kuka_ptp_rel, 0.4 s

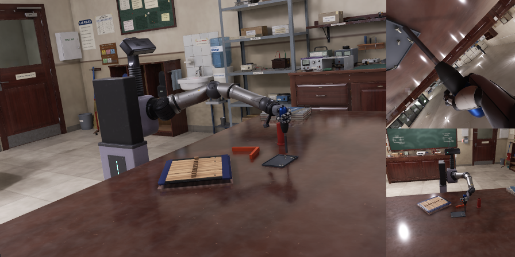R joints -53 125 107 51 -63 -36 25, 46 -827 168, -96 -25 -14, 26 -97 -5, 0, tips 13 41 102, 18 48 103, 3 35 103, -10 46 101. Torso joints 599. Base. Camera -1496 -1586 526, 76 61 -20, 60 -79 -11

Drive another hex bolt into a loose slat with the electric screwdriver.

PTP_REL {A1 -2.64, A2 -2.15, A3 3.18, A4 -2.41, A5 -3.37, A6 -1.83, A7 2.00}
SET_torso({t1 2.5})
